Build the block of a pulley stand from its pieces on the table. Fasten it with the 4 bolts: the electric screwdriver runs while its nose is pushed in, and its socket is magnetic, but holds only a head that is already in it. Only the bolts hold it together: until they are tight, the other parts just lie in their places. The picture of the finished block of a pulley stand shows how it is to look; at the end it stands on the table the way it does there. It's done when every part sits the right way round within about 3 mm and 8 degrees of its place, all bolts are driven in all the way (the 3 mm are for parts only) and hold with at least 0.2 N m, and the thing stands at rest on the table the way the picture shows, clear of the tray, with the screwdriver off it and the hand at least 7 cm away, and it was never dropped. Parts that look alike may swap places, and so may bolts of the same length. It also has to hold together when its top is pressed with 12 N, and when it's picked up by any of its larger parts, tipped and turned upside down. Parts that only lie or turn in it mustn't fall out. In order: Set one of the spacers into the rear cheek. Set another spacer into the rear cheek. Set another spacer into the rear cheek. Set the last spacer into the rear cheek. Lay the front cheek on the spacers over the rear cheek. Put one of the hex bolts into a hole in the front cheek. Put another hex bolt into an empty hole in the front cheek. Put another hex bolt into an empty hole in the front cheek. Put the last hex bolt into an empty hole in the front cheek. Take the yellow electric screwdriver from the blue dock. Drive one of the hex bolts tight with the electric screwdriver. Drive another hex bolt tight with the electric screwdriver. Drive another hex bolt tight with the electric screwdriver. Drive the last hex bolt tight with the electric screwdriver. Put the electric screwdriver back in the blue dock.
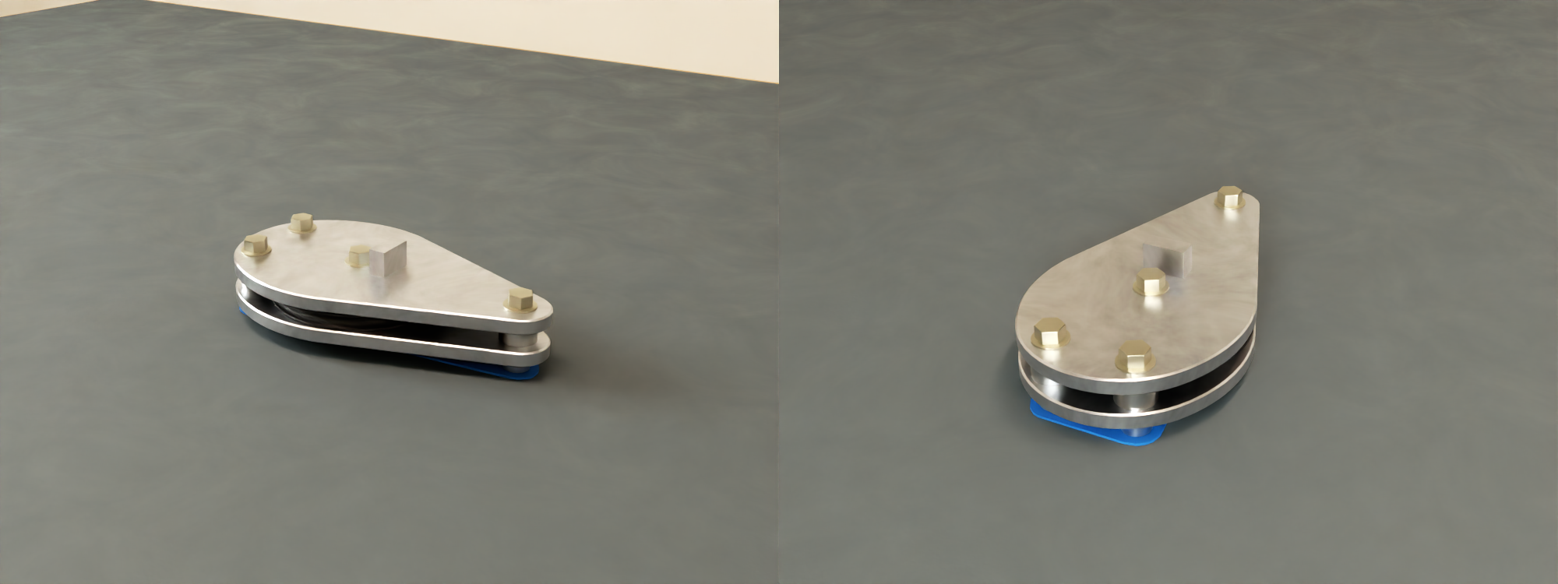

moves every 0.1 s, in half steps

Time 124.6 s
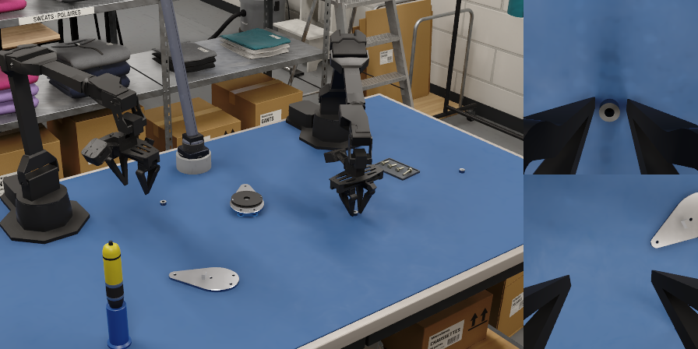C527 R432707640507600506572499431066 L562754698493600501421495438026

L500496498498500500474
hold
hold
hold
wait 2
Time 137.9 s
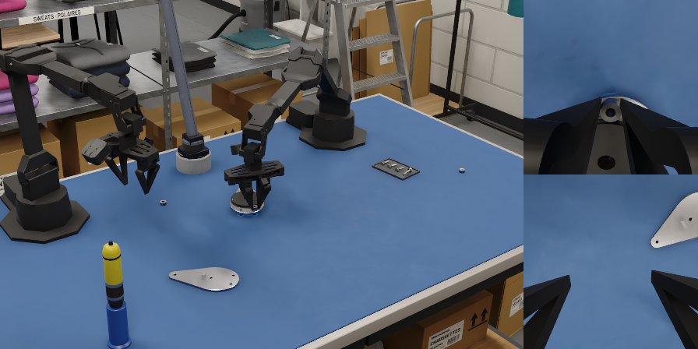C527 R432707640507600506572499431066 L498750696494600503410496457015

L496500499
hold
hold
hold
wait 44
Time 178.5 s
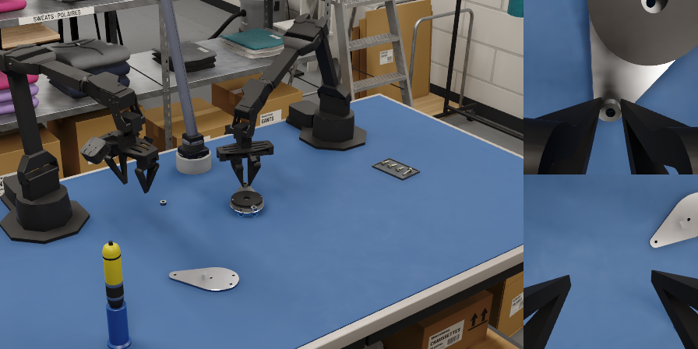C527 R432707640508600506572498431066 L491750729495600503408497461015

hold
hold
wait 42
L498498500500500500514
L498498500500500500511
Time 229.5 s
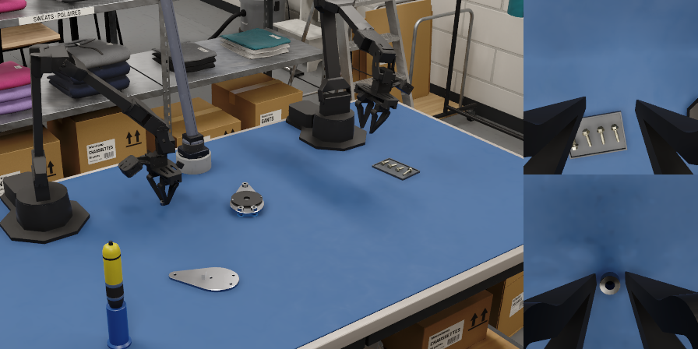C527 R437754709500600502551502414024 L574721756478597488448499586040

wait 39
R500498500500500498500
R507480503501500496500
R515458503503500493500
R523434503
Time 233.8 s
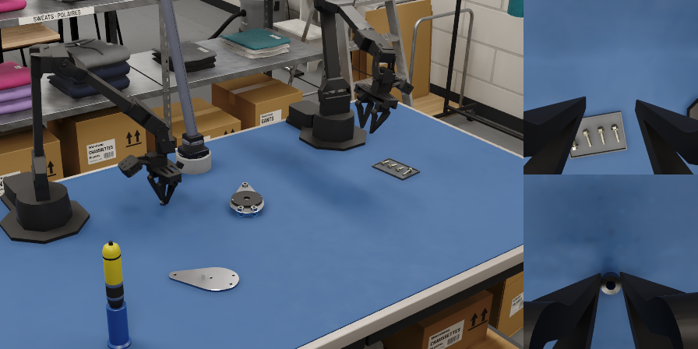C527 R437754709499600502550502414015 L574721756478597488448499586040

R538416504503500493500
R560414501501502496500
R580422499502502498500
R603436495500504500500
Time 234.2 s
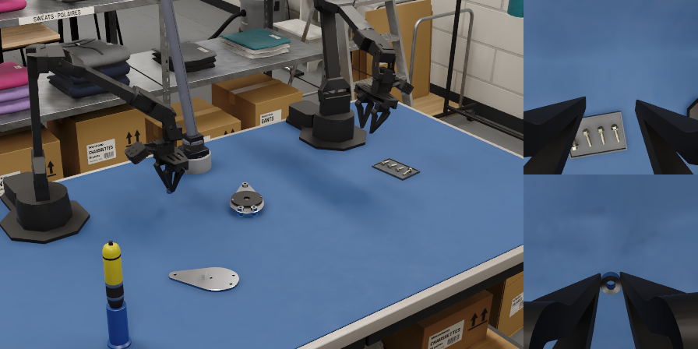C527 R443743710499600502550502414015 L574721756478597488448499586040

R620458494499504506500
R632474493497506507500
R640484493497506507500
R642488493499506506500
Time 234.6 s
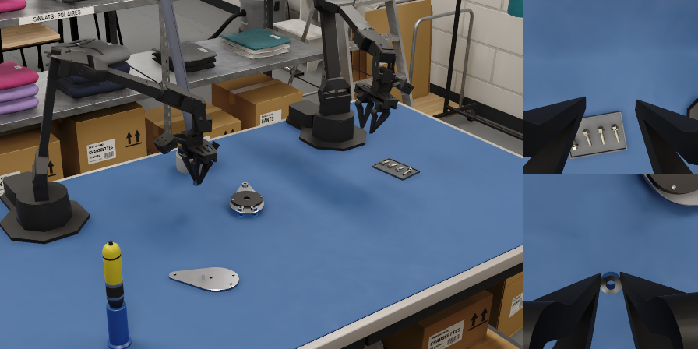C527 R462739709496600501548503412015 L574721756478597488448499586040

R642490495499504504500
R638494494499504504500
R628502494
R603518493500504502500
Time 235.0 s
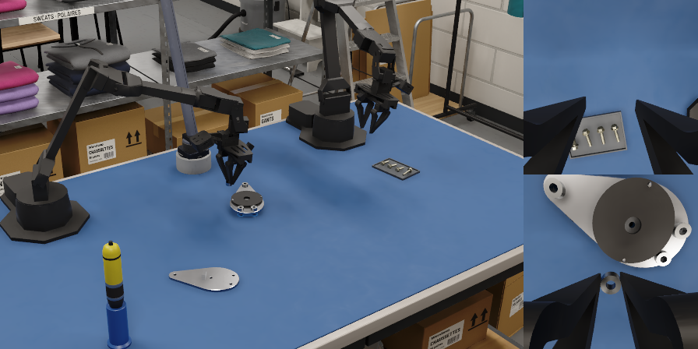C527 R483739709492600501546505411015 L574721756478597488448499586040

R577532495
R549530497
R531518499
R518504500
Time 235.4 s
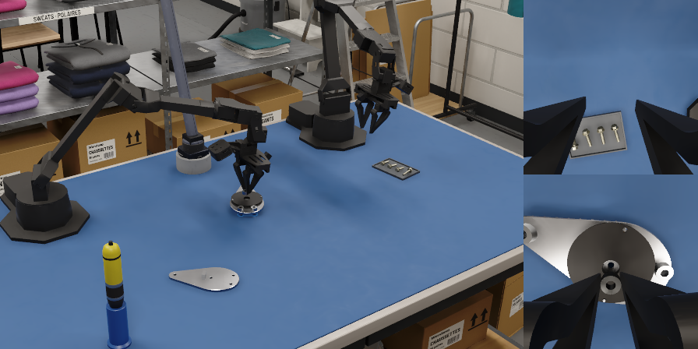C527 R492745708490600501545505411015 L574721756478597488448499586040

hold
hold
hold
hold
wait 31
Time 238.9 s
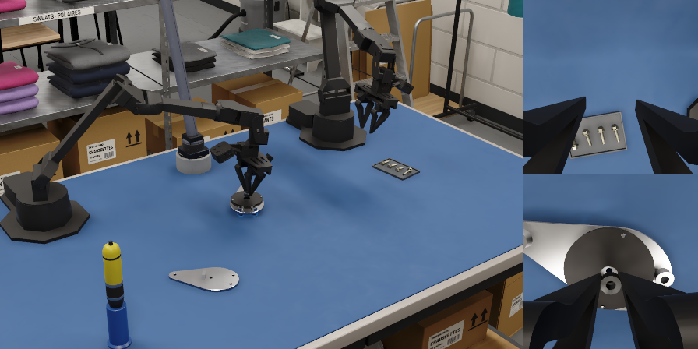C527 R492746708490600501545505411015 L574721756478597488448499586040

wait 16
R504490501
R501496504500500498500
R501500504
R499502506
R499504504
R501504504
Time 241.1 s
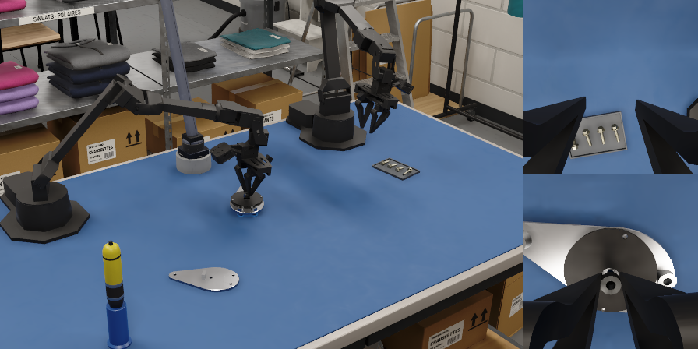C527 R492747708490600501544505411015 L574721756478597488448499586040

hold
hold
R503496503
R505494505
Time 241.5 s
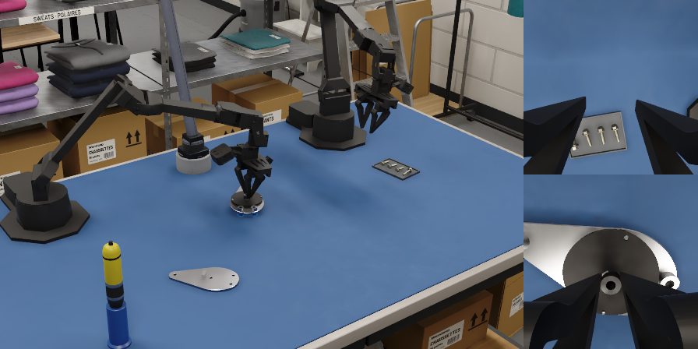C527 R492748708490600501544505411015 L574721756478597488448499586040

hold
R509490504501500496500
R507492505
R505496505
R505498505502500498500
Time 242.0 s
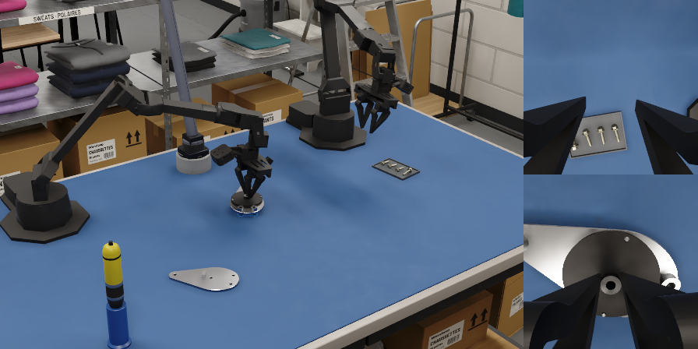C527 R492748709490600501544505411015 L574721756478597488448499586040

R503498503
R503498503
hold
hold
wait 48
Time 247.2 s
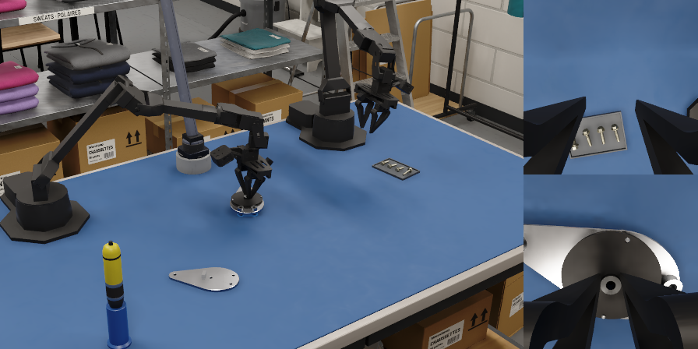C527 R492749709490599501544505411015 L574721756478597488448499586040

R503494503502500498515
R503494503500500498511
hold
R507496494499500496500
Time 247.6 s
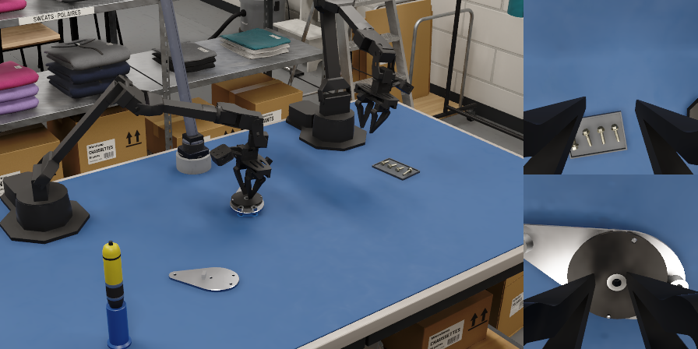C527 R492749710489599501544506411026 L574721756478597488448499586040

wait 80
R507484496501500496500
R509454502502500489500
R509430504503498487500
R509414504
R507400494503494487500
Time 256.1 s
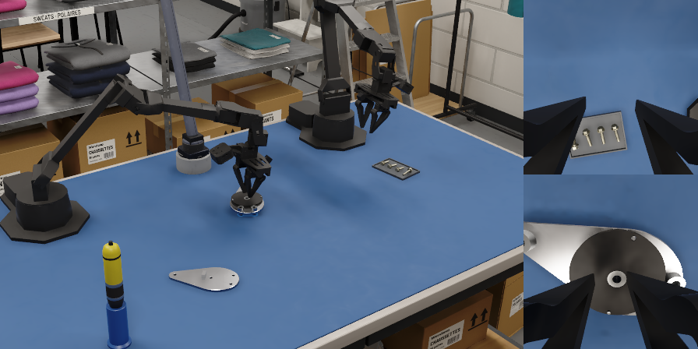C527 R491747710490599501545506411026 L574721756478597488448499586040

R501390475505488487500
R495394450505484485500
R486404417505478485500
R478424392505474485500
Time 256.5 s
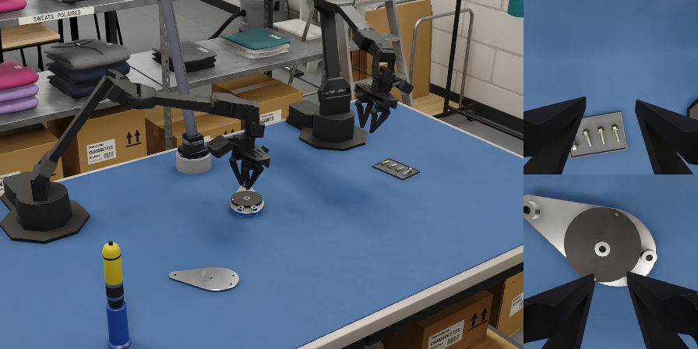C527 R489739702491600502554507416026 L574721756478597488448499586040

R474442375505470485500
R475452368504470483500
R472456367502468483500
R473458369502466481500
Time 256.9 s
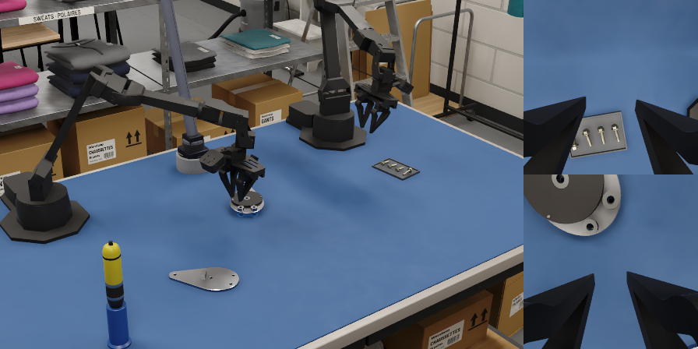C527 R485737685493600503567507426026 L574721756478597488448499586040

R472458367502464481500
R474460364500464482500
R473460362498464482500
R473462362498464484500
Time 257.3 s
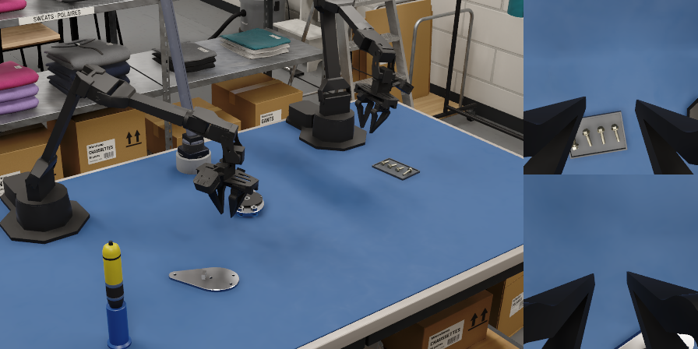C527 R480738662497600504584504445026 L574721756478597488448499586040

R471466363497464484500
R469472361497466484500
R470478363495468487500
R468486368495470489500
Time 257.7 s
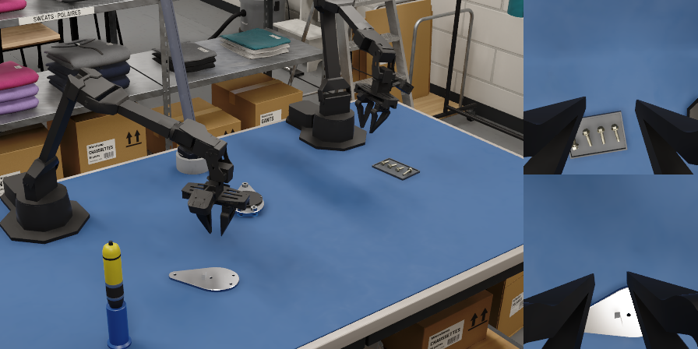C527 R475738644500600504592501462026 L574721756478597488448499586040

R470500374496472491500
R475518387496476493500
R481538414497482495500
R487544443497488497500
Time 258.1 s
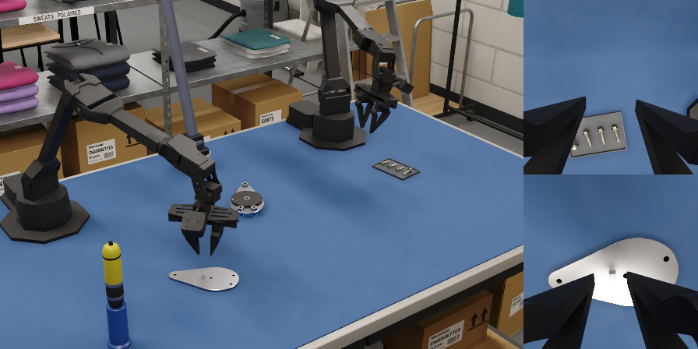C527 R470741627502600503597499476026 L574721756478597488448499586040

R495538468
R497530484
hold
R501506496
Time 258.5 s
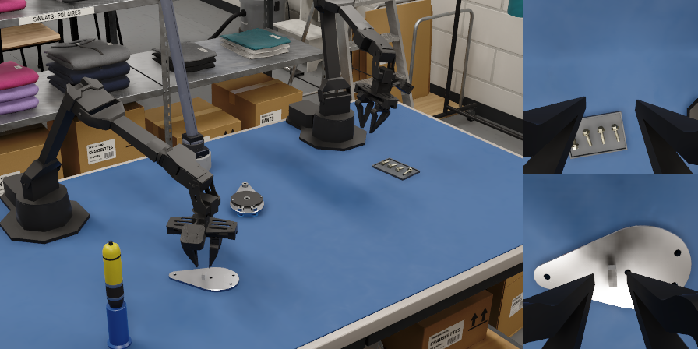C527 R469747623502600502598498479026 L574721756478597488448499586040

hold
hold
hold
hold
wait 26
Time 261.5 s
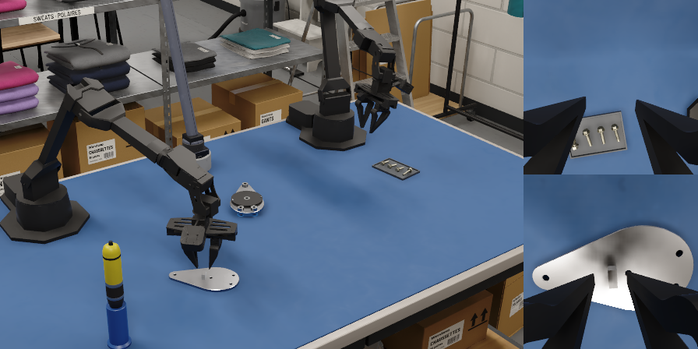C527 R469748623502600502598498479026 L574721756478597488448499586040

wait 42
R503494497
R503502497
R503510497
R503514497
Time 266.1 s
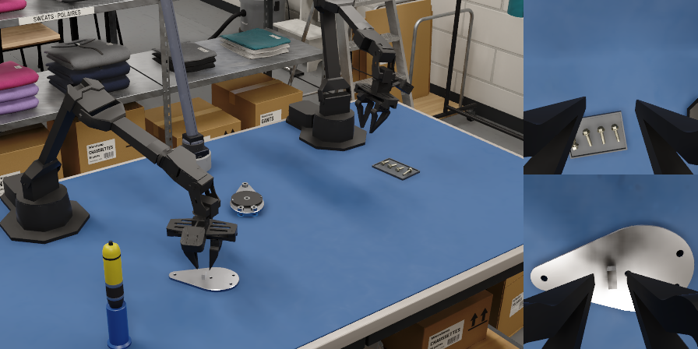C527 R469749623503600502598498479026 L574721756478597488448499586040

R503514497
R503514497
R503512497
R502508498
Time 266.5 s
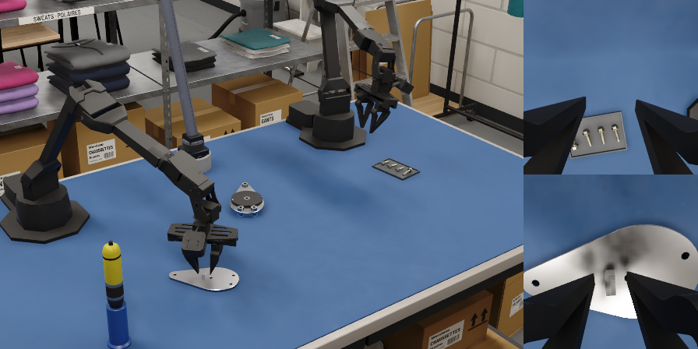C527 R470751623503600502598498479026 L574721756478597488448499586040

hold
hold
R502498500500500498474
hold
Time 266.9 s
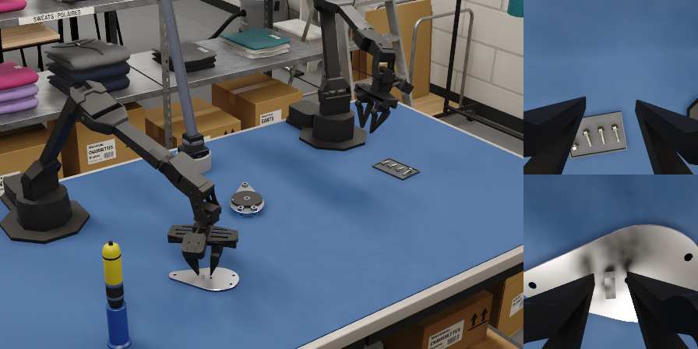C527 R470752623503600502598498479024 L574721756478597488448499586040

hold
hold
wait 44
R508470498497500495500
R516432497493500489500
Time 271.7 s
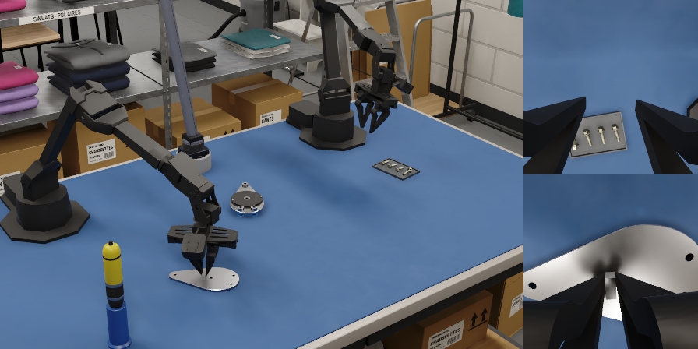C527 R470752623503600502598498479007 L574721756478597488448499586040

R520400506493504487500
R521372520493512487500
R526362543495522485500
R528372572495532487500
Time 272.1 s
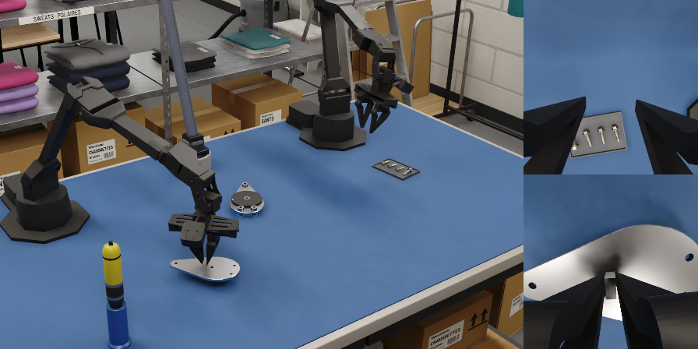C527 R470745625503600502596498473007 L574721756478597488448499586040

R533392591497538488500
R532414606498540490500
R528432608500540492500
R528444608500542492500
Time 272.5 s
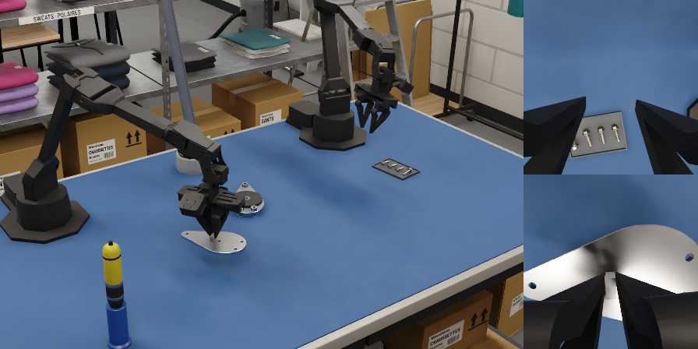C527 R474737638504600502589498454007 L574721756478597488448499586040

R528452606500542492500
R528460606501544494500
R530466606501542494500
R531472604501542496500
